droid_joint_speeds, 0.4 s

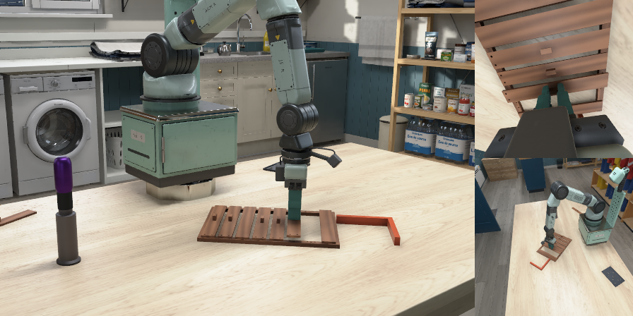R joints -10 53 1 115 -3 12 148, 412 51 800, 0 0 -100, -72 69 0, 17. Camera 1345 -839 1243, -77 59 -24, 61 79 1

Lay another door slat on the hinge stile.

[0.01, 0.06, 0.01, -0.03, 0.02, -0.04, -0.01, 0.88]
